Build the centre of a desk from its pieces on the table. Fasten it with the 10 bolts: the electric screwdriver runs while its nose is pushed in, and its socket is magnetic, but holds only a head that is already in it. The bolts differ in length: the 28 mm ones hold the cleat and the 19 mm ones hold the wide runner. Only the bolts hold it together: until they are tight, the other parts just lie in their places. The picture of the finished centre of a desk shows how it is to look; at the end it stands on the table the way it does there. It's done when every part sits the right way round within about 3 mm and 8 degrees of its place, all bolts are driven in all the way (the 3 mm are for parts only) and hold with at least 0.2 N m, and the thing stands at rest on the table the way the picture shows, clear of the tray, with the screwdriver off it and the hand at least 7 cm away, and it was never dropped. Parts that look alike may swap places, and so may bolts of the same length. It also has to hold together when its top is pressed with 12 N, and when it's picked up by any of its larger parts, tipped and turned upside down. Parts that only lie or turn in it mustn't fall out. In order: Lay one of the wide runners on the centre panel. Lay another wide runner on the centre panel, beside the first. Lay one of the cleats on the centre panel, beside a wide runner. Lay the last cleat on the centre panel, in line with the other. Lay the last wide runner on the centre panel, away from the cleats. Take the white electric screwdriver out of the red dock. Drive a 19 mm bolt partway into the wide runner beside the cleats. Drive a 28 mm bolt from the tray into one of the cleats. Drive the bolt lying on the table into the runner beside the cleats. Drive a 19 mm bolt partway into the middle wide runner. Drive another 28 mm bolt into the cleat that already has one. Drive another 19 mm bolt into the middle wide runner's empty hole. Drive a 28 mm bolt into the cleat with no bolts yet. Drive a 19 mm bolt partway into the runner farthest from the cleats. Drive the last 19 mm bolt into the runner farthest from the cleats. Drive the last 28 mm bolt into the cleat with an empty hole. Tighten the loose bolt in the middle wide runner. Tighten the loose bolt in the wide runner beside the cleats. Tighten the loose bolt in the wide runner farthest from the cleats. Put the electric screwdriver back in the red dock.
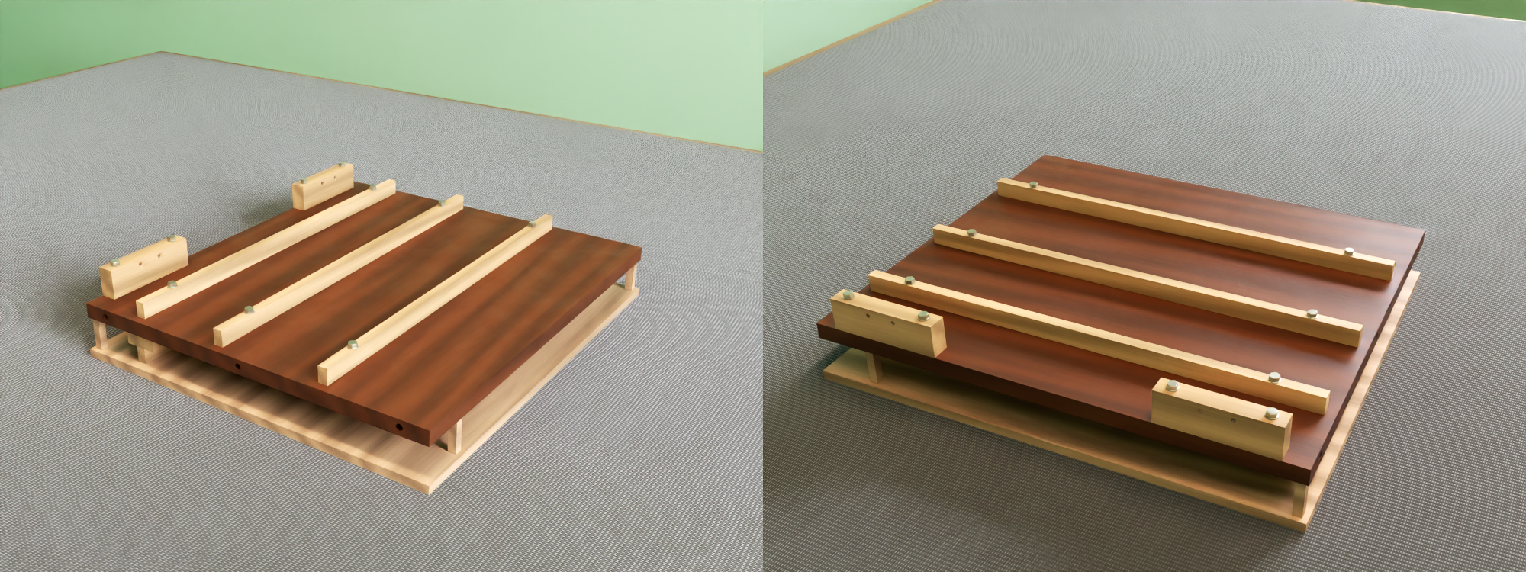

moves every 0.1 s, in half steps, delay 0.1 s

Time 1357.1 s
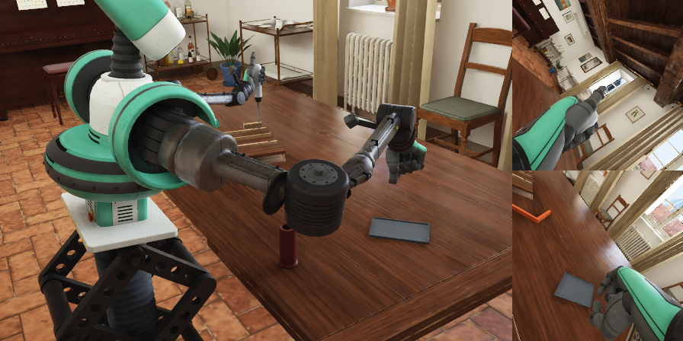C524 R574632518501600500550499587002t518535606i518559608m507544575r490540566l479539560e517592427 L506609727591476534537512408000t569406579i521466576m505472564r490473561l474470566e427606622

L498514499
hold
hold
hold
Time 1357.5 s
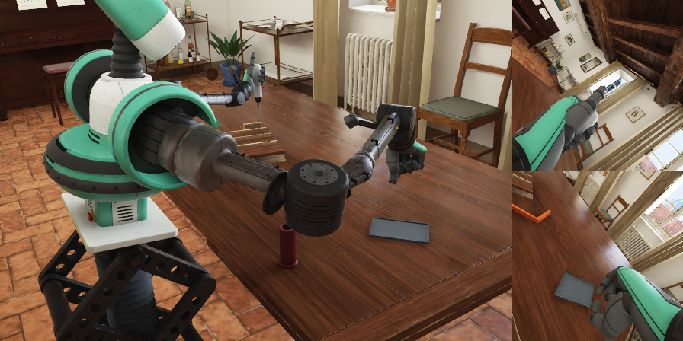C524 R574632518501600500550499587002t518535606i518559608m507544575r490540566l479539560e517592427 L506609727591476534537512408000t569406579i521466576m505472564r490473561l474470566e427606622

hold
L497512501
hold
L497512501
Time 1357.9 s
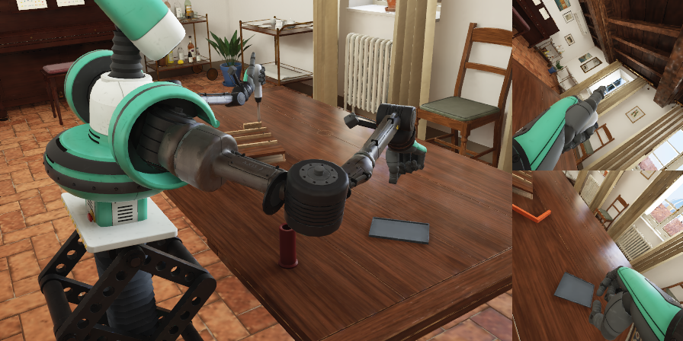C524 R574632518501600500550499587002t518535606i518559608m507544575r490540566l479539560e517592427 L506609727591476534537512408000t569406579i521466576m505472564r490473561l474470566e427606622

hold
hold
hold
L500514500r499499495
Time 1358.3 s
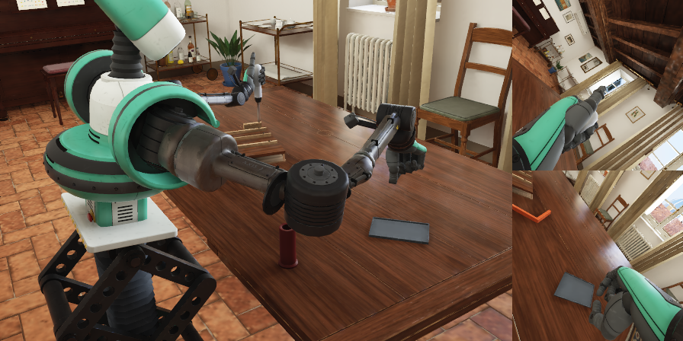C524 R574632518501600500550499587002t518535606i518559608m507544575r490540566l479539560e517592427 L506609727591476534537512408000t569407579i521466576m505472565r490473561l474470566e427606622

hold
hold
hold
hold
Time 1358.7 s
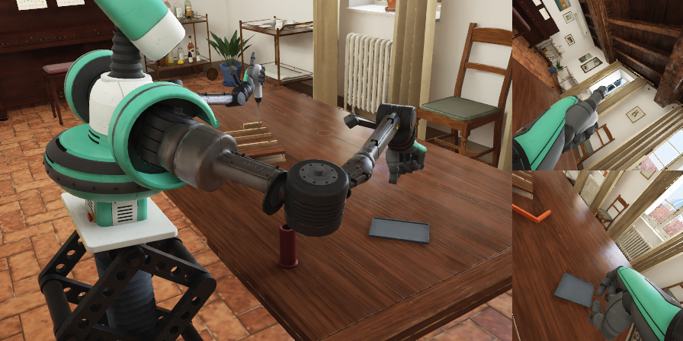C524 R574632518501600500550499587002t518535606i518559608m507544575r490540566l479539560e517592427 L506609727591476534537512408000t569406579i521466576m505472565r489474561l474470566e428605622

hold
hold
hold
hold
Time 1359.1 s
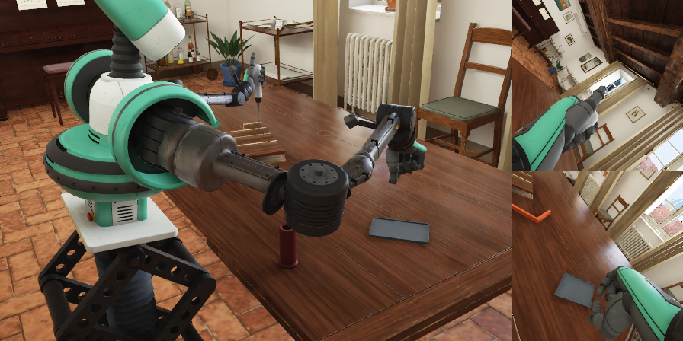C524 R574632518501600500550499587002t518535606i518559608m507544575r490540566l479539560e517592427 L506609727591476534537512408000t569406579i521466576m505472565r489474561l474470566e428605622

hold
hold
hold
hold
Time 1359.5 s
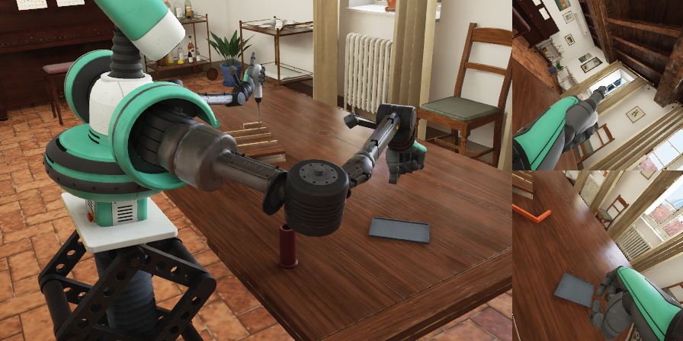C524 R574632518501600500550499587002t518535606i518559608m507544575r490540566l479539560e517592427 L506609727591476534537512408000t569406579i521466576m505472565r489474561l474470566e428605622

hold
hold
hold
hold
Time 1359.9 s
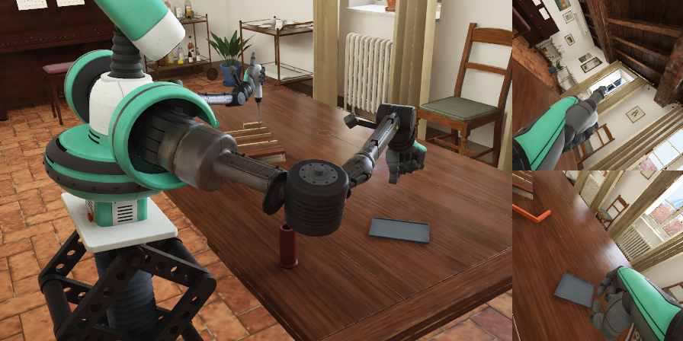C524 R574632518501600500550499587002t518535606i518559608m507544575r490540566l479539560e517592427 L506609727591476534537512408000t569406579i521466576m505472565r489474561l474470566e428605622

hold
hold
hold
hold
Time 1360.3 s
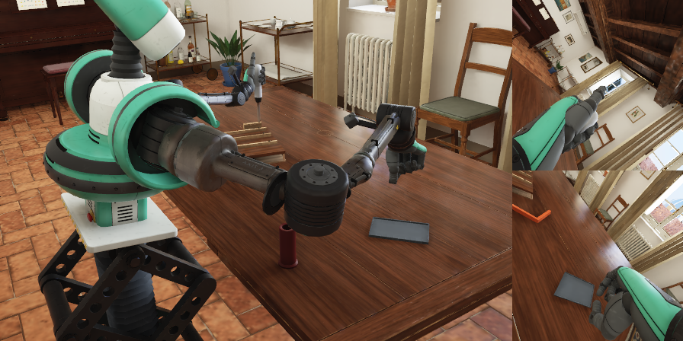C524 R574632518501600500550499587002t518535606i518559608m507544575r490540566l479539560e517592427 L506609727591476534537512408000t569406579i521466576m505472565r489474561l474470566e428605622

hold
hold
hold
hold
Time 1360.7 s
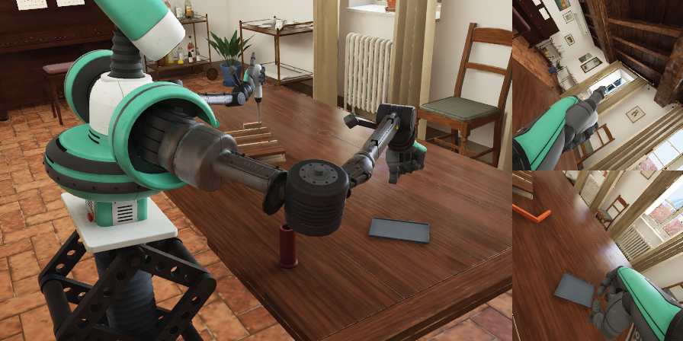C524 R574632518501600500550499587002t518535606i518559608m507544575r490540566l479539560e517592427 L506609727591476534537512408000t569406579i521466576m505472565r489474561l474470566e428605622

hold
hold
hold
hold
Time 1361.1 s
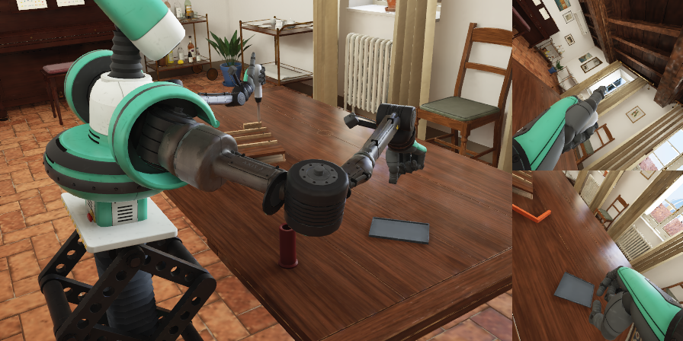C524 R574632518501600500550499587002t518535606i518559608m507544575r490540566l479539560e517592427 L506609727591476534537512408000t569406579i521466576m505472565r489474561l474470566e428605622

hold
hold
hold
hold
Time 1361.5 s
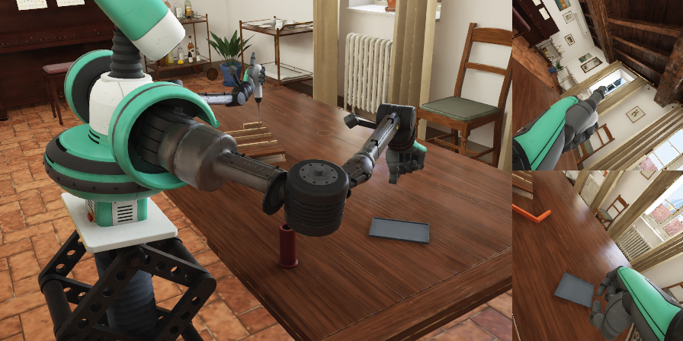C524 R574632518501600500550499587002t518535606i518559608m507544575r490540566l479539560e517592427 L506609727591476534537512408000t569406579i521466576m505472565r489474561l474470566e428605622

hold
hold
hold
hold
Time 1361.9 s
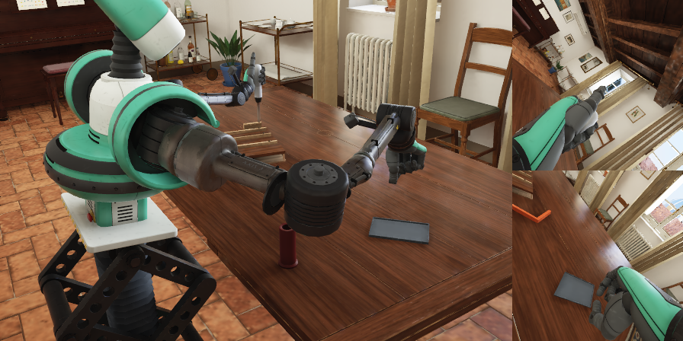C524 R574632518501600500550499587002t518535606i518559608m507544575r490540566l479539560e517592427 L506609727591476534537512408000t569406579i521466576m505472565r489474561l474470566e428605622

hold
hold
hold
hold
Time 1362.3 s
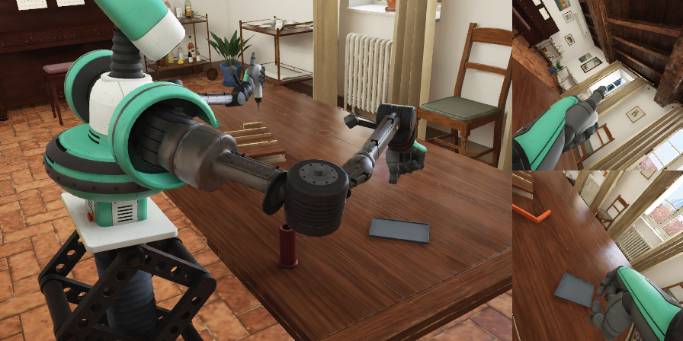C524 R574632518501600500550499587002t518535606i518559608m507544575r490540566l479539560e517592427 L506609727591476534537512408000t569406579i521466576m505472565r489474561l474470566e428605622

hold
hold
hold
hold
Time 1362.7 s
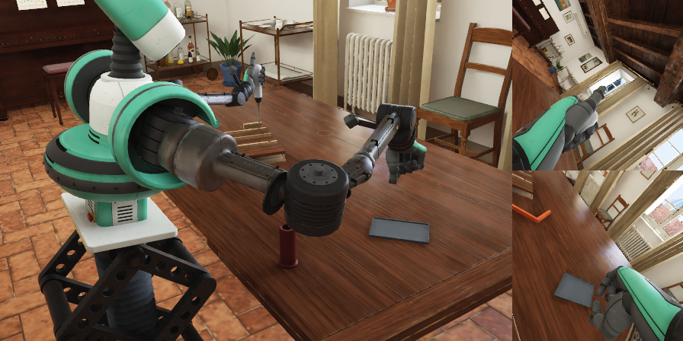C524 R574632518501600500550499587002t518535606i518559608m507544575r490540566l479539560e517592427 L506609727591476534537512408000t569406579i521466576m505472565r489474561l474470566e428605622

hold
hold
hold
hold
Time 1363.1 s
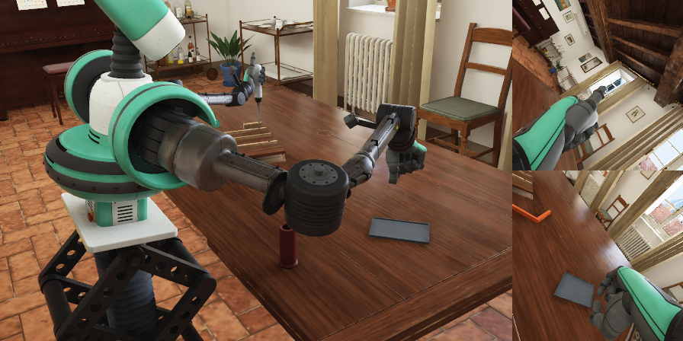C524 R574632518501600500550499587002t518535606i518559608m507544575r490540566l479539560e517592427 L506609727591476534537512408000t569406579i521466576m505472565r489474561l474470566e428605622

hold
hold
hold
hold
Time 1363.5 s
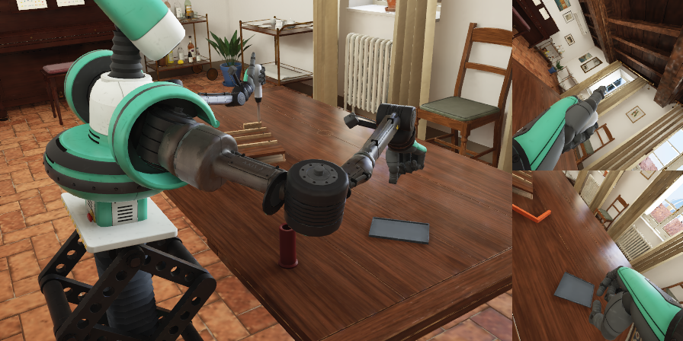C524 R574632518501600500550499587002t518535606i518559608m507544575r490540566l479539560e517592427 L506609727591476534537512408000t569406579i521466576m505472565r489474561l474470566e428605622

hold
hold
hold
hold
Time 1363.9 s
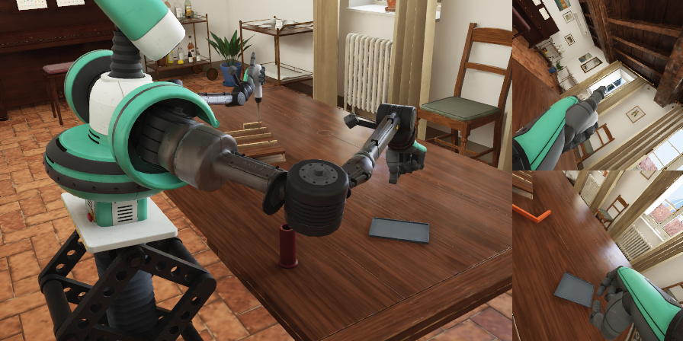C524 R574632518501600500550499587002t518535606i518559608m507544575r490540566l479539560e517592427 L506609727591476534537512408000t569406579i521466576m505472565r489474561l474470566e428605622

hold
hold
hold
hold
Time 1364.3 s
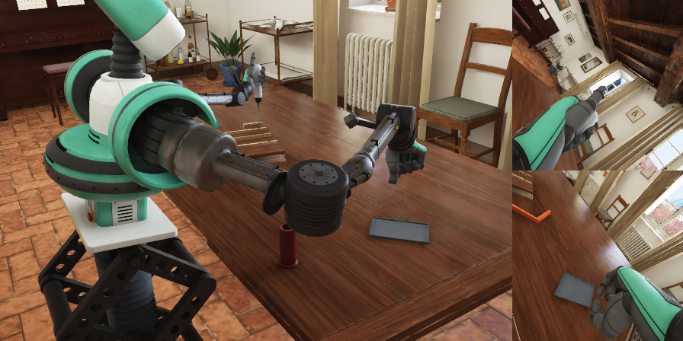C524 R574632518501600500550499587002t518535606i518559608m507544575r490540566l479539560e517592427 L506609727591476534537512408000t569406579i521466576m505472565r489474561l474470566e428605622

hold
hold
hold
hold
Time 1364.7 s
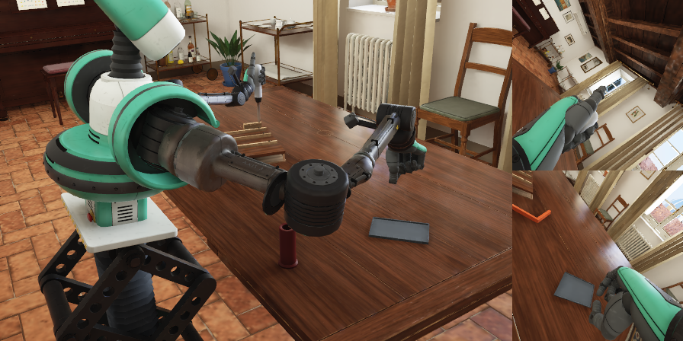C524 R574632518501600500550499587002t518535606i518559608m507544575r490540566l479539560e517592427 L506609727591476534537512408000t569406579i521466576m505472565r489474561l474470566e428605622

hold
hold
hold
hold
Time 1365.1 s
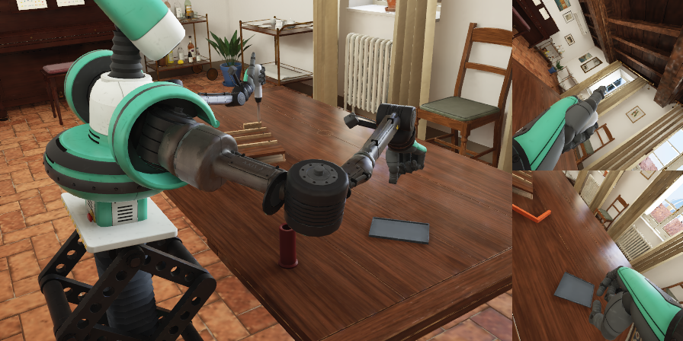C524 R574632518501600500550499587002t518535606i518559608m507544575r490540566l479539560e517592427 L506609727591476534537512408000t569406579i521466576m505472565r489474561l474470566e428605622

hold
L496508501
L496500501
L496488501
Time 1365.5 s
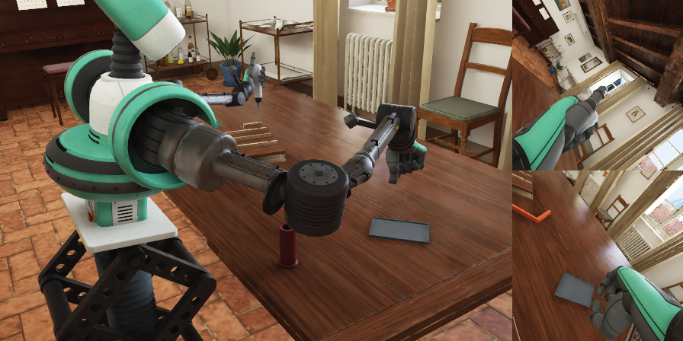C524 R574632518501600500550499587002t518535606i518559608m507544575r490540566l479539560e517592427 L506609727591476534537512408000t569406579i521466576m505472565r489474561l474470566e427606622

L496476499
L496468499
L497466497
L499480497
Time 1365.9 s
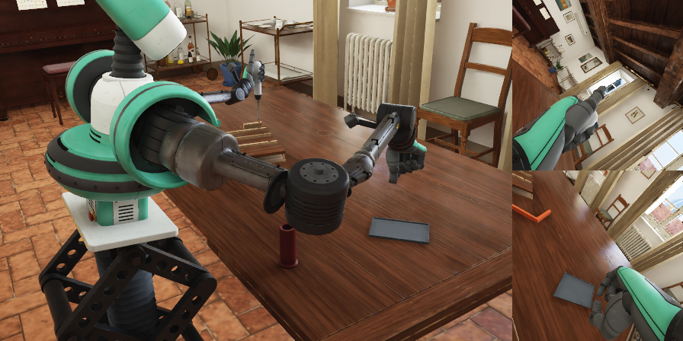C524 R575632519501600500550500587002t518535606i518559608m507544575r490540566l479539560e517592427 L505606728591476534537511408000t569406579i521466576m505472564r489474561l474470566e422608624

hold
hold
hold
hold
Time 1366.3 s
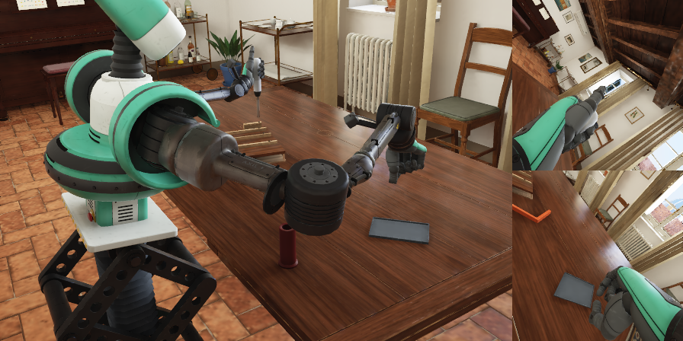C524 R575632518501600500550499587002t518535606i518559608m507544575r490540566l479539560e517592427 L505603727591476534537511408000t569406579i521466576m505472564r489474561l474470566e421608624

hold
hold
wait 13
L501498492
L504498482
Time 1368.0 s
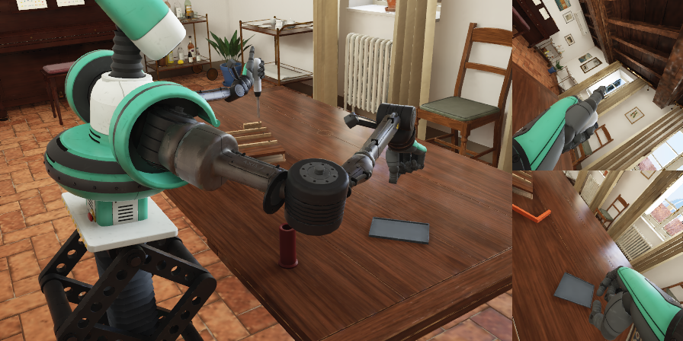C524 R575632518501600500550499587002t518535606i518559608m507544575r490540566l479539560e517592427 L505603727591476534537511408000t569406579i521466576m505472564r489474561l474470566e421608624

L506498464e467528497
L507496450
L509498433
L512498424500500500500e455542488
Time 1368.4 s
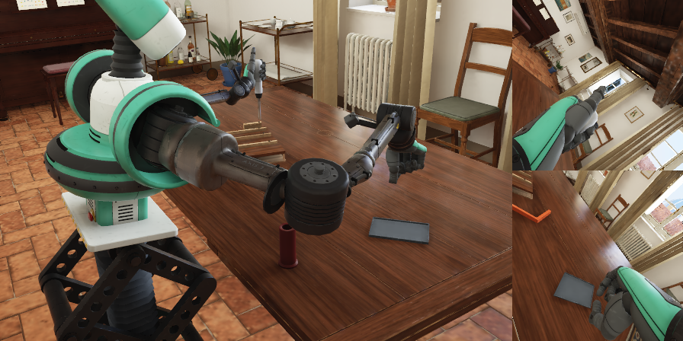C524 R575632518501600500550499587002t518535606i518559608m507544575r490540566l479539560e517592427 L507604721591476534537511408000t569406579i521466576m505472564r489474561l474470566e414613623

L512502424
L512504430
L509506446
L506512460
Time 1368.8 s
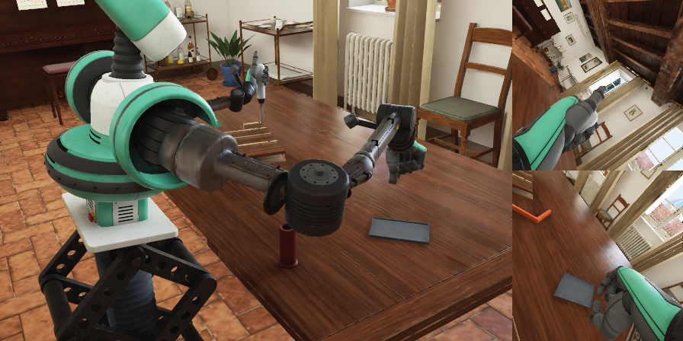C524 R575632518501600500550499587002t518535606i518559608m507544575r490540566l479539560e517592427 L510605704591476534537511408000t569406579i521466576m505472564r489474560l474470566e405622620

L502512477
L500508489
L499504496
hold
